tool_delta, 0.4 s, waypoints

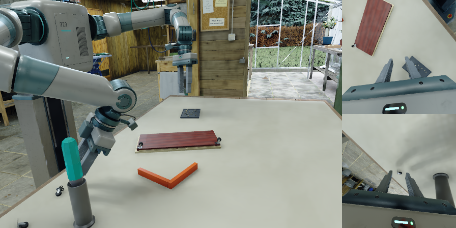R -287 346 580, -58 81 -8, 44 22 -87, 48. L 53 242 1115, -4 98 -20, -61 14 78, 44. Base. Camera 1156, -2 30 95, 100 5 0

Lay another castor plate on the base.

R500500510500500500496 L500500500 B500500500
